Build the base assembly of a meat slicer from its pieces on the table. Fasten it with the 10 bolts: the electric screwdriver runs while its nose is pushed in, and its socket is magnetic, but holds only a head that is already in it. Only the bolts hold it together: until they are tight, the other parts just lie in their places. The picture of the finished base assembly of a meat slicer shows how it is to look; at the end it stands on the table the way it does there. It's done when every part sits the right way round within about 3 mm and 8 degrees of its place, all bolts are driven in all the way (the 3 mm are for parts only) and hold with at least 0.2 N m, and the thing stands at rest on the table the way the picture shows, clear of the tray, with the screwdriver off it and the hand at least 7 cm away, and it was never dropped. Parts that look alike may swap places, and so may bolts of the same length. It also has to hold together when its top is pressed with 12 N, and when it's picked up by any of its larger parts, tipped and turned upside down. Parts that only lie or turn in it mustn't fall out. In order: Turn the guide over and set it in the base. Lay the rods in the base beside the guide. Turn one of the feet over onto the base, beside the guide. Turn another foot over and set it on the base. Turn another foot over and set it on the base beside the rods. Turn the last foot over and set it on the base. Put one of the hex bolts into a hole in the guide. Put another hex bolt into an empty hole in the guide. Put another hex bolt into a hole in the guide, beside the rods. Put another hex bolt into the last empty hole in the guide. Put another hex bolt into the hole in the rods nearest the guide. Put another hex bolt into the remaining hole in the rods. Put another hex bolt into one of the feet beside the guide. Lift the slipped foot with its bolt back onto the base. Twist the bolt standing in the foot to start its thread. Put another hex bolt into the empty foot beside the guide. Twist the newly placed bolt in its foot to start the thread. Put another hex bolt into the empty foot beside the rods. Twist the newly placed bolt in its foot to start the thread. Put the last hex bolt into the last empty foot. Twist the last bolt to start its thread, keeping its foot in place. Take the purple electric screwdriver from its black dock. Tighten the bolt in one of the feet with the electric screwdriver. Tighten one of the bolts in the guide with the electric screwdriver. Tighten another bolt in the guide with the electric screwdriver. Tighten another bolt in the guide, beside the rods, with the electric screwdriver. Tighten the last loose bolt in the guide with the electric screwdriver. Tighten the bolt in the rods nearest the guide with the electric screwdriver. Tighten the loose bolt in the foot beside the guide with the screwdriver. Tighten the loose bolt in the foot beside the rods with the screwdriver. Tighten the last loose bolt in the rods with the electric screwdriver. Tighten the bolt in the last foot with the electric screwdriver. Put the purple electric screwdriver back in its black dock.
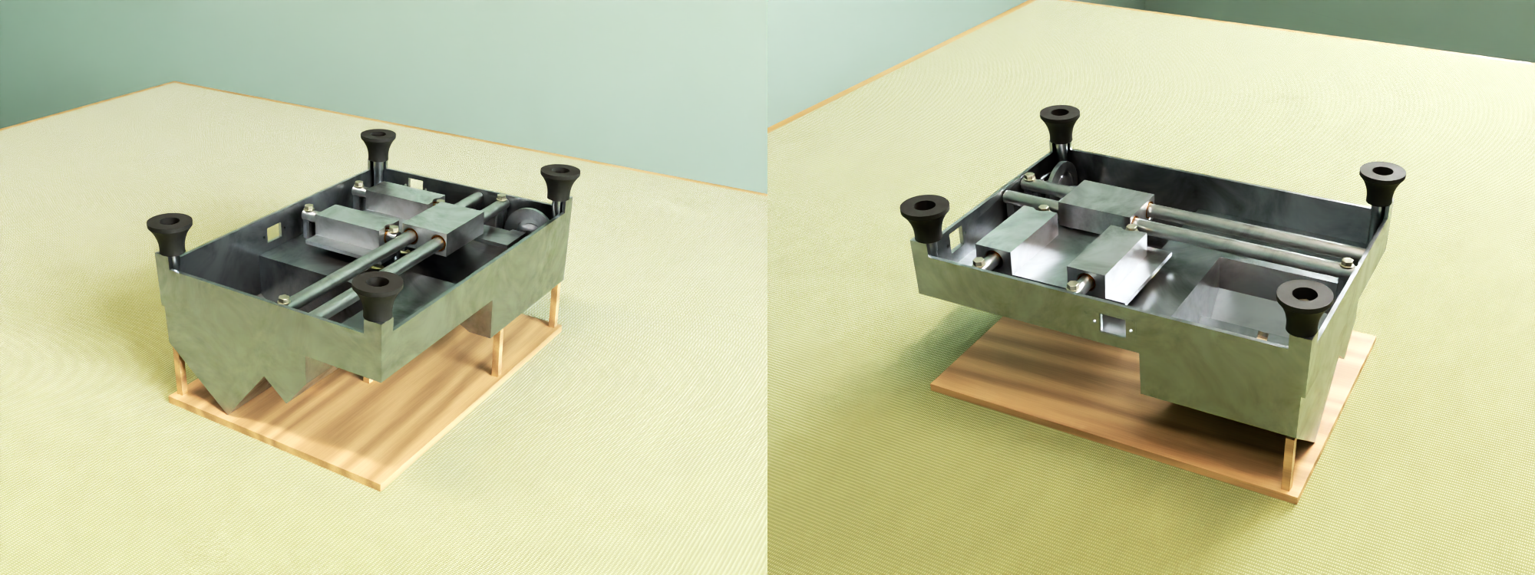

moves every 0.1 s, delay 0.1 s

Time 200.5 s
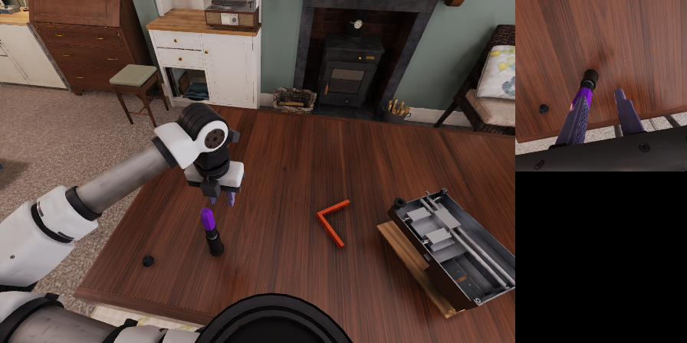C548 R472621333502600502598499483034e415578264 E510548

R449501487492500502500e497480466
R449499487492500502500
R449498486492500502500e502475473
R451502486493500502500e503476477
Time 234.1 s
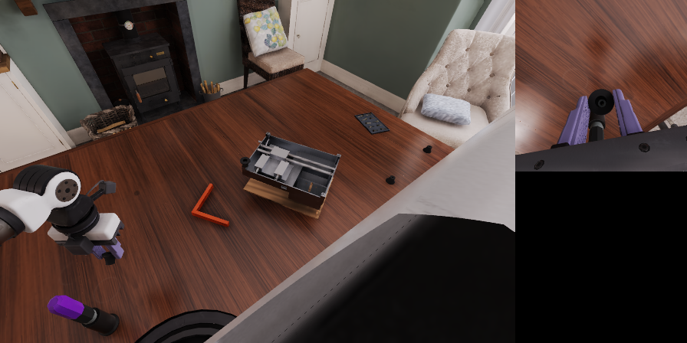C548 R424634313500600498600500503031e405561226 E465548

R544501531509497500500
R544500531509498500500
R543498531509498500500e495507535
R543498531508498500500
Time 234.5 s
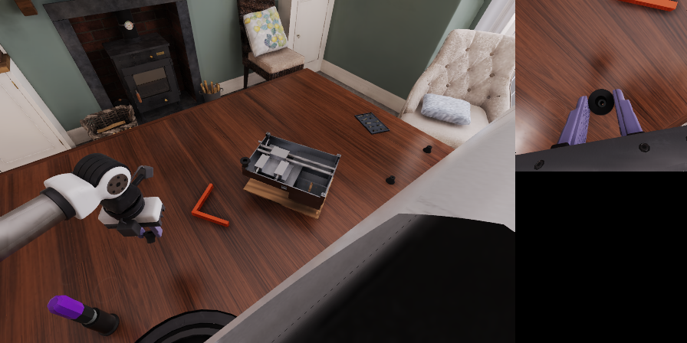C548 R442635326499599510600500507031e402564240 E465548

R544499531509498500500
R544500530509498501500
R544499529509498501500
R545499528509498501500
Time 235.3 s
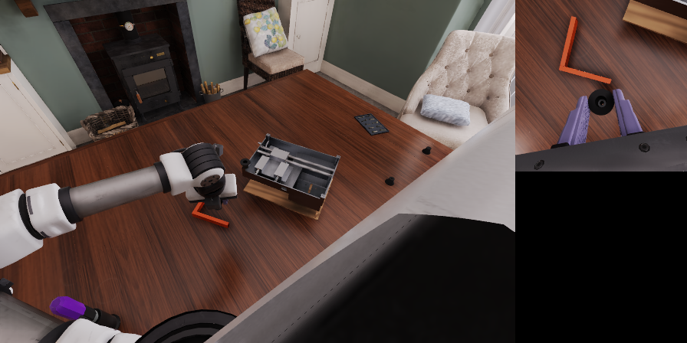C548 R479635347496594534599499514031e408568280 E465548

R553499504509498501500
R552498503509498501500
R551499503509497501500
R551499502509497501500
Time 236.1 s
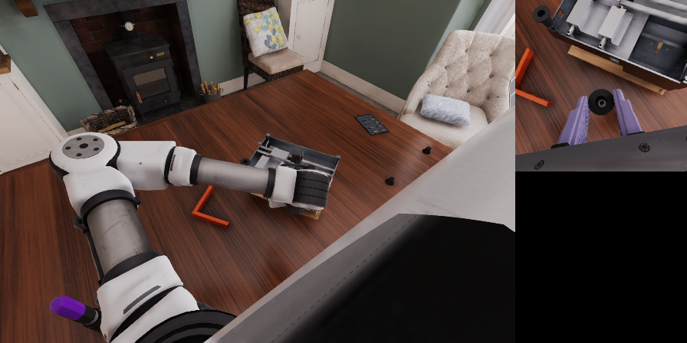C548 R526634351488581558598500521031e445571324 E465548

R549498515508497502500
R545499519508498502500e555499521
R536502516507499501500e545491513
R526506511505499501500e535488508
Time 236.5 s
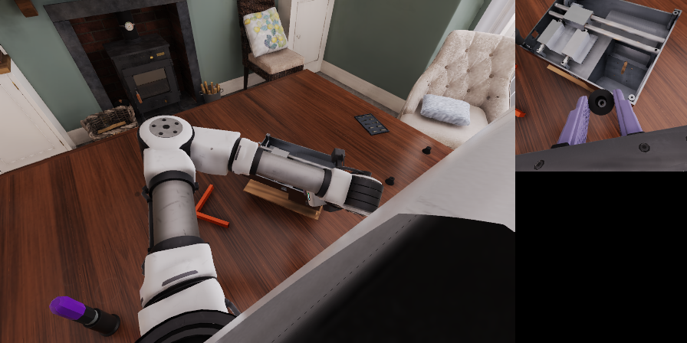C548 R543633357483574565597500524031e469570333 E465548

R515507506503500500500
R506506502
R501504500
hold
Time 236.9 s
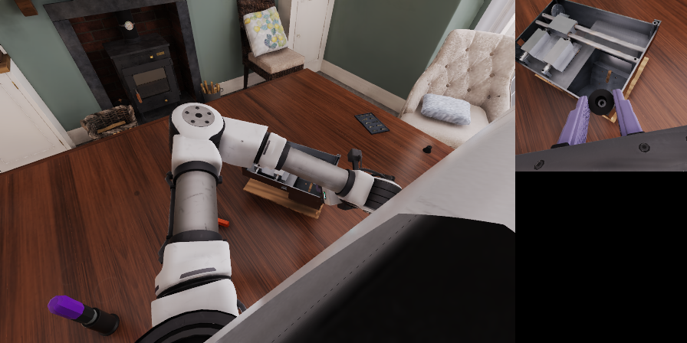C548 R549635359483571568597500525031e474568335 E465548

hold
hold
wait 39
R501501500
R501502500
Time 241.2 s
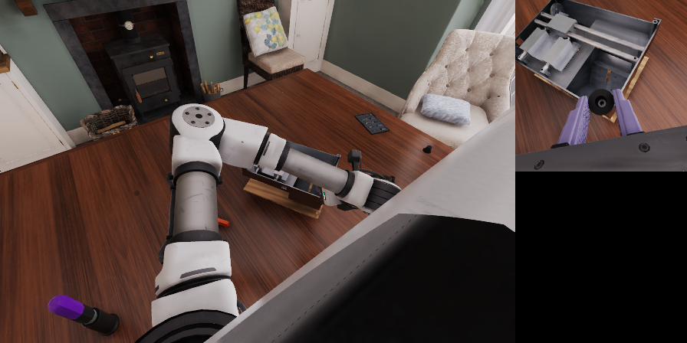C548 R549635359483571568597499524031e474568335 E465548

R502504500
R502506499
R501506499
R500504499500500499500
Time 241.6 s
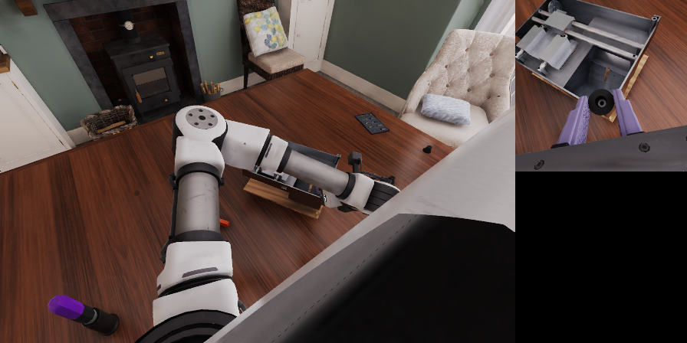C548 R550637359483571568597500525031e475570335 E465548

R500503500
R499502501
R500501501
hold
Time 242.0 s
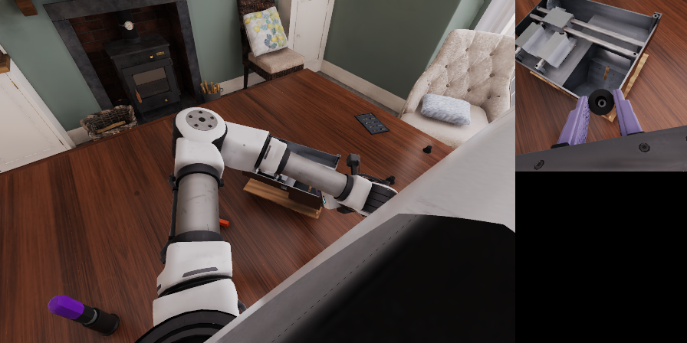C548 R550638359484571568597499525031e475570335 E465548

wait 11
R500501500500500500515
R500501500500500500509
hold
hold
hold
hold
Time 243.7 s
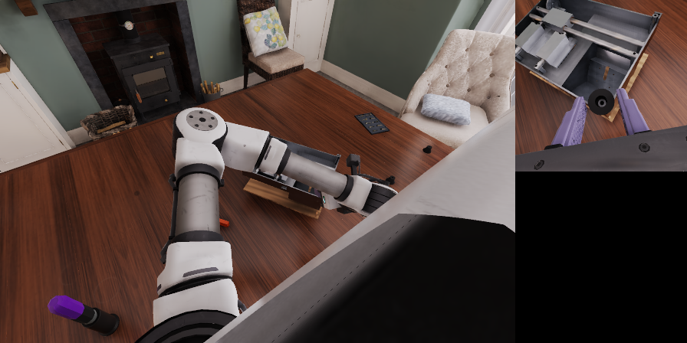C548 R550638359484571568597499525040e475571335 E465548

R500499499
R500497498
R501495495
R502491492
R502488490e504491500
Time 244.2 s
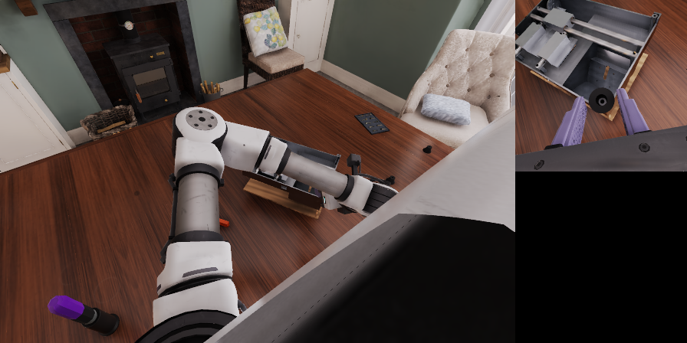C548 R550637357484572568597499524040e475570335 E465548

R502490492
R502494495
R501498497
R500499499
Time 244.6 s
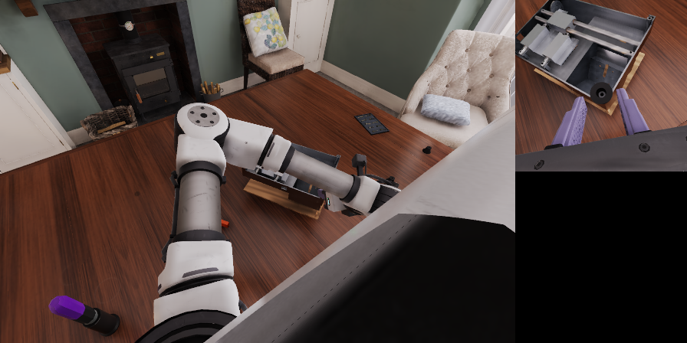C548 R551634354484571568597499524040e476568335 E465548

hold
hold
hold
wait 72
R500497500e500493499
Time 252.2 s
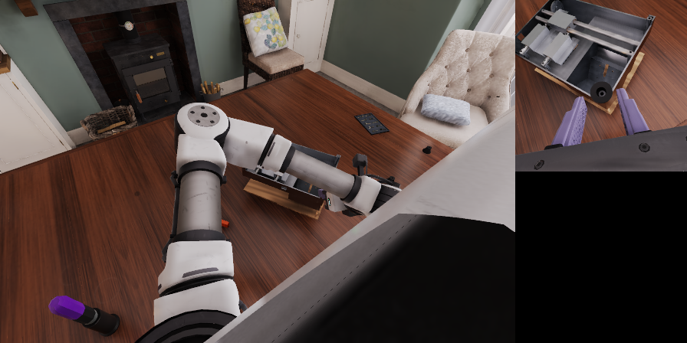C548 R551634354484572568597499525040e476568335 E465548

R500494500e501486498
R500491500e502483498
R500489499
R500491500e500488498
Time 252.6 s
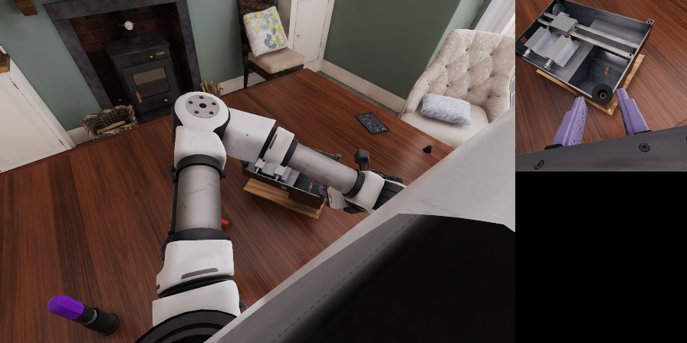C548 R551630354484571568597499524040e477562334 E465548

R499495500
R499497500
R500499500
hold
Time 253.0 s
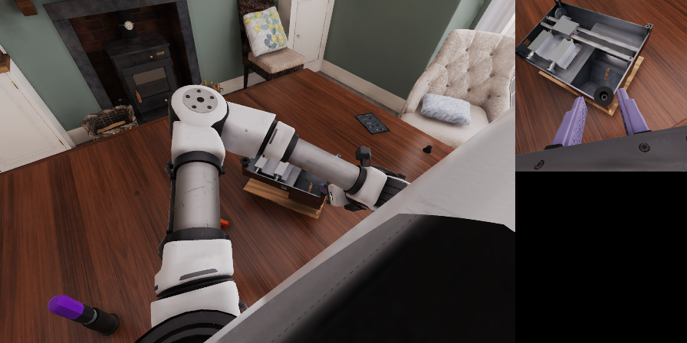C548 R551628354484571568597499525040e477559334 E465548

hold
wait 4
B500498500
B501494500
B503489500
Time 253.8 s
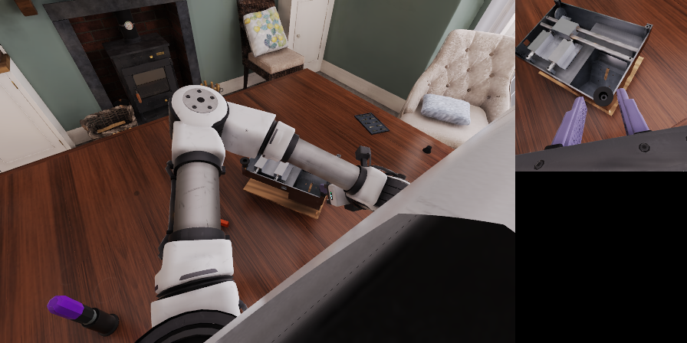C548 R551628354484571568597499525040e477560334 E465548

B505484500
B506479500
B507474500
B508469500
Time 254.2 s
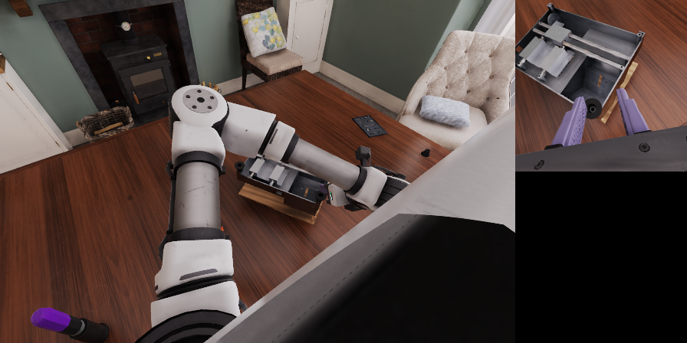C548 R551628354484571568597499525040e477560334 E465548

B509466500
B510463500
B511461500
B511459500
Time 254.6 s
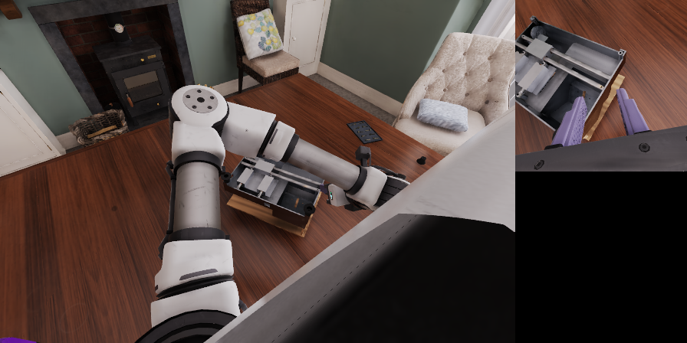C548 R551628354484571568597499525040e477560334 E465548

B511457500
B512456500
B512456500
B511458500
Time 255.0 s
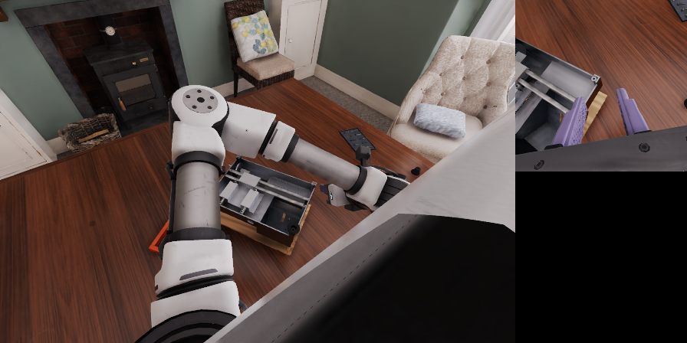C548 R551628354484572568597499525040e477559334 E465548

B511459500
B511461500
B510463500
B509467500
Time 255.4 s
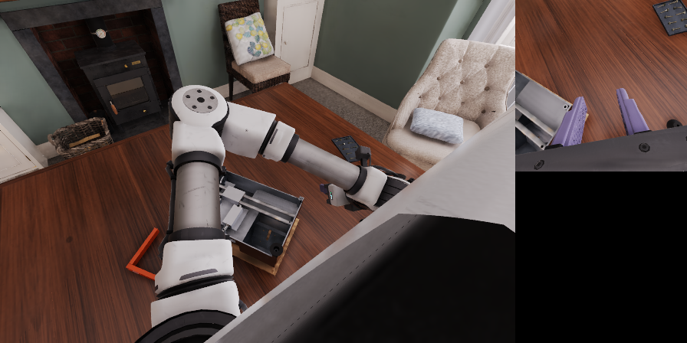C548 R551628354484572568597499525040e477559333 E465548

B508470499
B507474499
B505479500
B504484501
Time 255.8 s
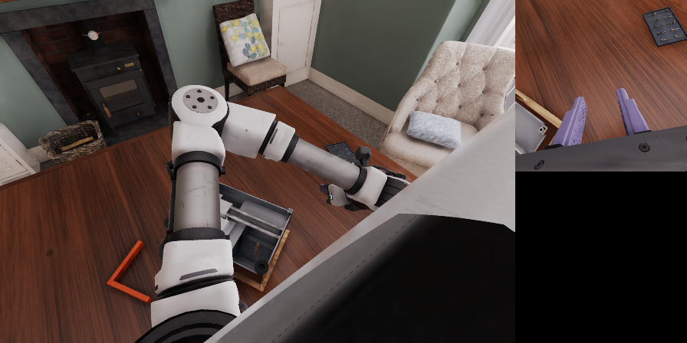C548 R550628354484572568597499525040e476559333 E465548

B503490500
B502495500
hold
hold
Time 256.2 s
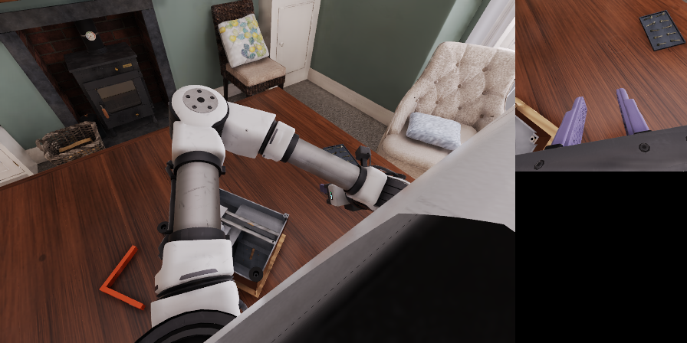C548 R551628354484572568597499525040e477559334 E465548

hold
hold
hold
hold
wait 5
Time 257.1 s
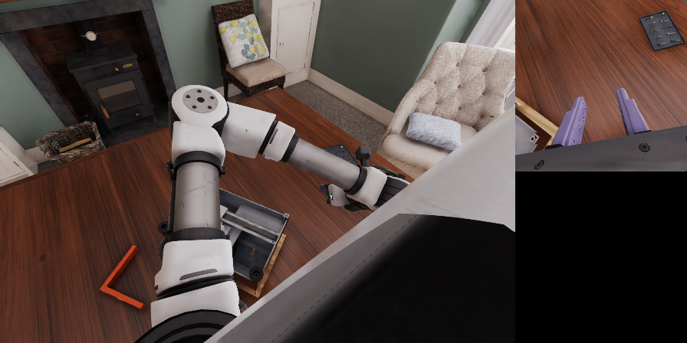C548 R551628354484571568597499525040e477559334 E465548

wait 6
R500500500500500500494
R503504499497501499500
R508508497492503498500
R515517493484505497504
R523524489477508496500
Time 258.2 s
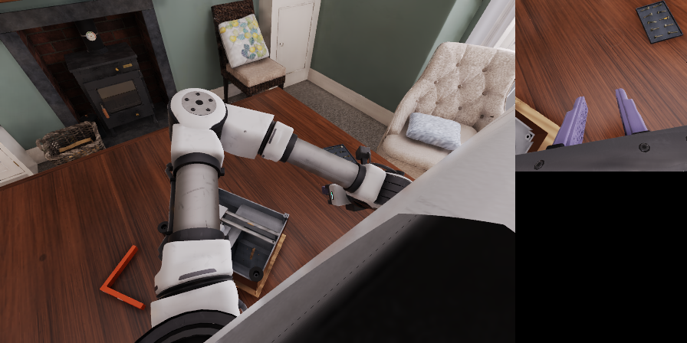C548 R554632353488580559598499521034e476563334 E465548

R528529486471510495500
R530530485468511495500
R530530484467511497500
R530530483467511498500
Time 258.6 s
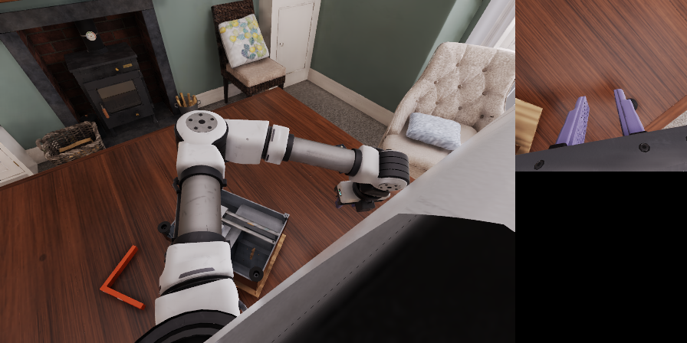C548 R568646346500599513600500504034e478576336 E465548

R529529483469510499500
R525525484472510501500
R517518488479508501500
R510511493487504500500
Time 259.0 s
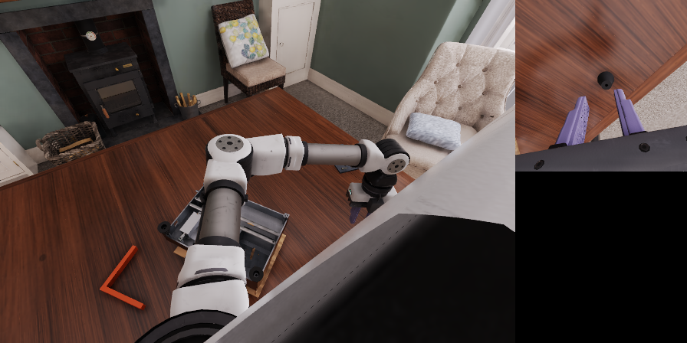C548 R577656340498597477600500492034e489588336 E465548

R505505497494502500500
hold
hold
hold
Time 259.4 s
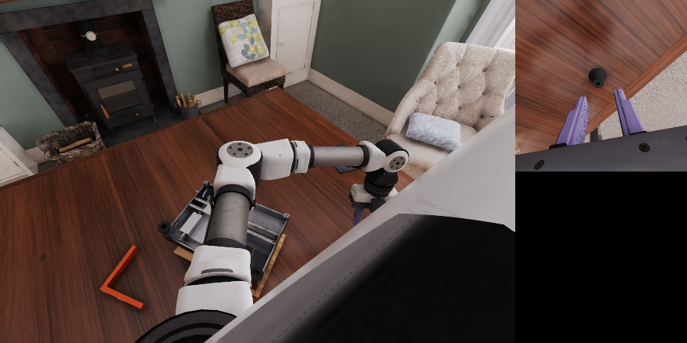C548 R578656340498596474600499490034e492590336 E465548

hold
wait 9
R500501500499500500500
R500502500497500500500
R499504500494500501500
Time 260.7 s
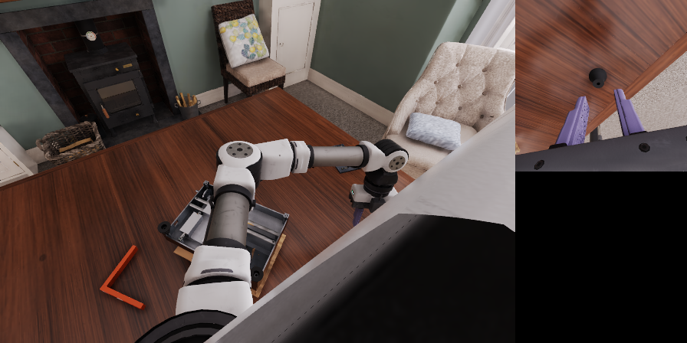C548 R578657340498596471600499490034e492591336 E465548

R499507500489500502500
R499509499485500502500
R498511499483500502500
R498511499482500502500
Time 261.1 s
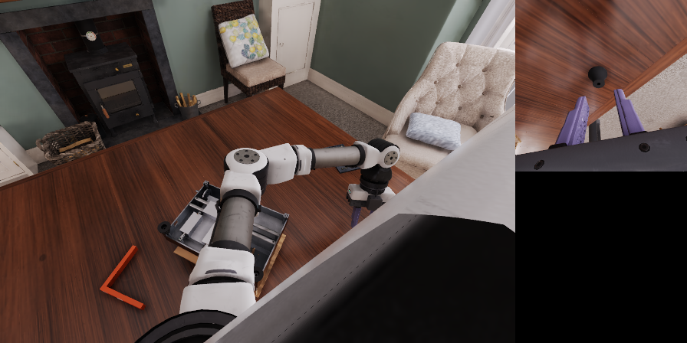C548 R577660339496588453600500491034e497596334 E465548

R499511498481500502500
R500511497483500501500
R499511497486500501500
R499510495490500501500
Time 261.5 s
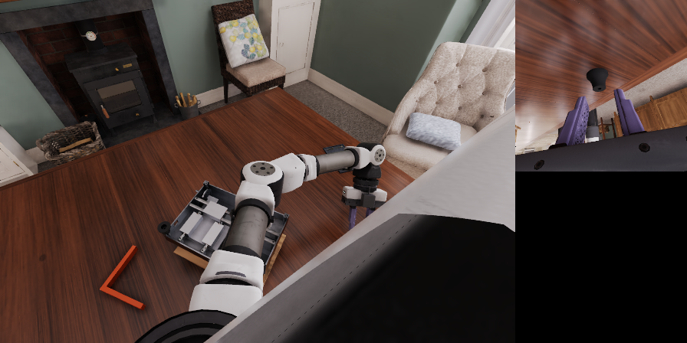C548 R577665338494574433600500491034e505603332 E465548

R499509494495500501500
R500508494
R500506495500500500500
hold
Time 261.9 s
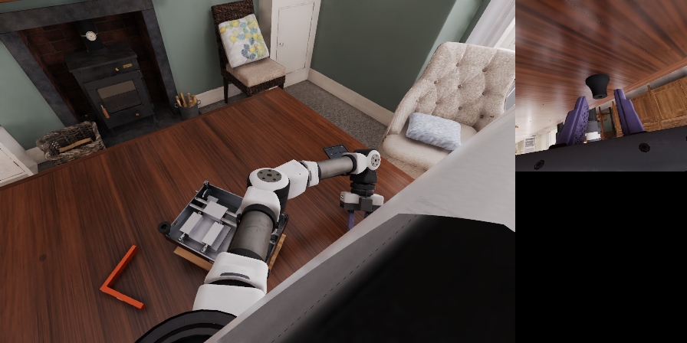C548 R577669336493571429600500491034e506606331 E465548

R500501499
R500500500500500500475
hold
hold
hold
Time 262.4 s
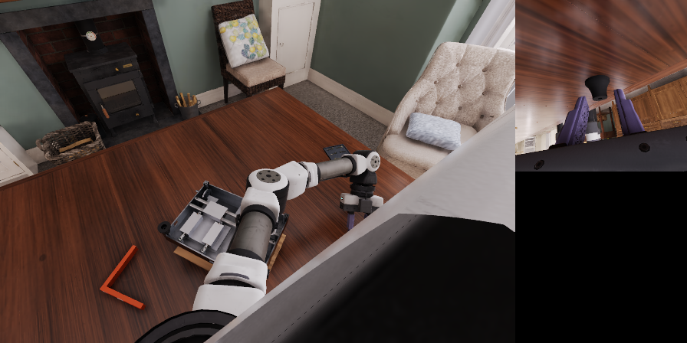C548 R577669336493571429600500491023e506606331 E465548

hold
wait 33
R500499500
R500497500502500500500
R499495501507500499500
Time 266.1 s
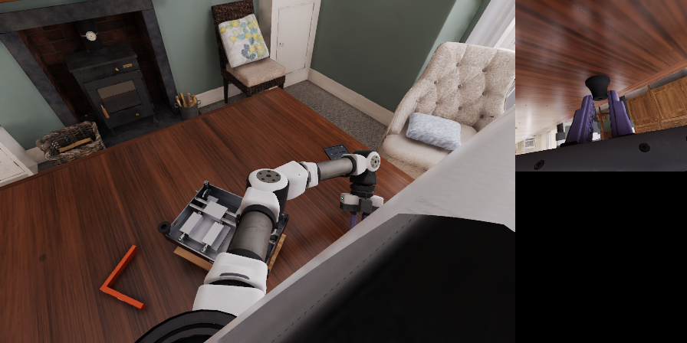C548 R577669336493571430600500491019e506605331 E465548

R498494503514500498500
R497495506522500498500
R497497507528499497500
R497499508532499497500
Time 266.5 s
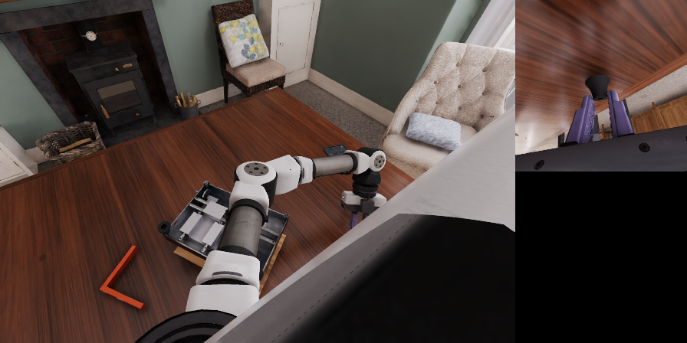C548 R576666337495586449600500491019e495598334 E465548

R497500509533500497500e475479505
R497500510533501497500
R497500510533500496500
R496500510534500496500
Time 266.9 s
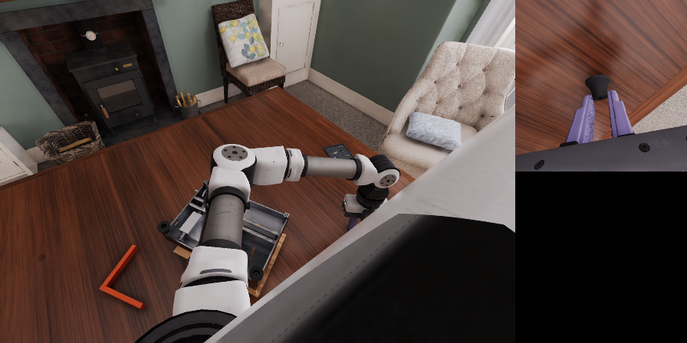C548 R575665341500600496600500491019e486588336 E465548

R496502509534500497500
R497502509533500497500e507493501
R498502508532500497500
R498502507529500497500
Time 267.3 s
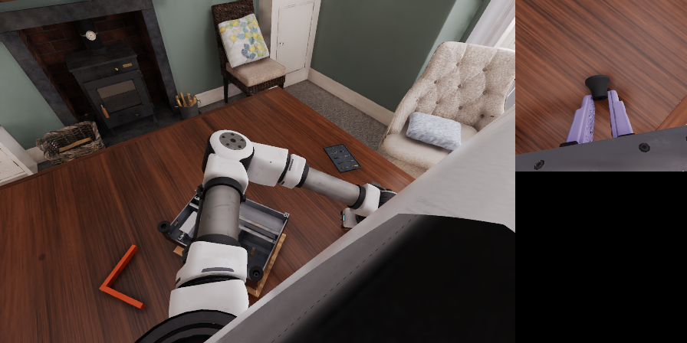C548 R573666345504590543600500490019e488584336 E465548

R498503505525500497500
R499504503517500498500
R500504502509500499500
hold
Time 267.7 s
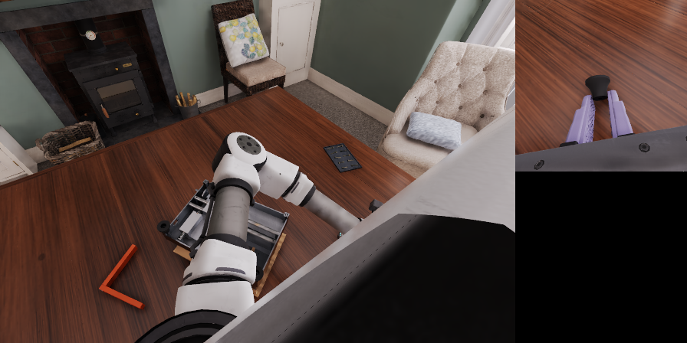C548 R572667346507572569600499490019e493586336 E465548

hold
hold
hold
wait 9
R500502500
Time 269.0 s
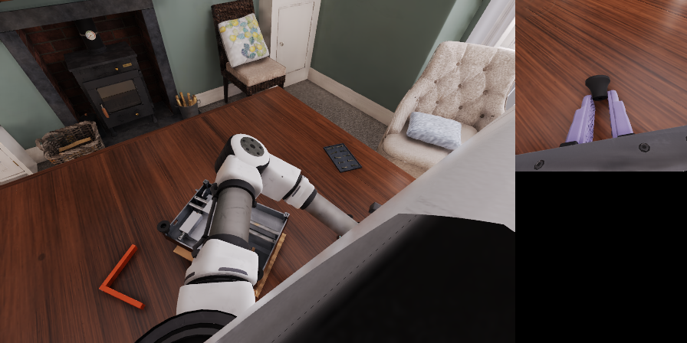C548 R572667347507571570600499490019e493587336 E465548

R500504500
R500506500
R500506500
R500505500
